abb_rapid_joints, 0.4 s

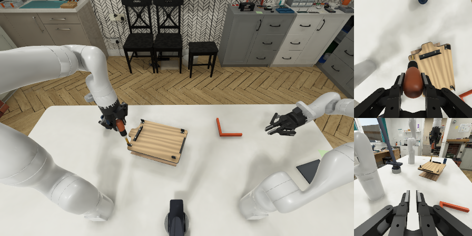R joints -70 67 -46 82 -8 103 132, 345 -446 968, -31 92 -23, 95 32 0, 13. L joints 26 1 12 115 -2 64 -68, 341 247 1024, 0 -3 -100, 82 -57 2, 34. Camera -84 -1 1581, 63 -1 -77, -1 -100 0
T_ROB_R: MoveAbsJ [-70.1,66.6,-46.2,82.4,-8.0,103.4,132.2], vmax, fine, tool0;
T_ROB_R: g_MoveTo 13.0;
T_ROB_L: MoveAbsJ [26.3,0.5,12.0,114.7,-1.9,64.4,-68.4], vmax, fine, tool0;
T_ROB_L: g_MoveTo 33.8;

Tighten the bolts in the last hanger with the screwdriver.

T_ROB_L: MoveAbsJ [26.3,0.5,12.0,114.7,-1.9,64.5,-68.4], vmax, fine, tool0;
T_ROB_L: g_MoveTo 0.0;
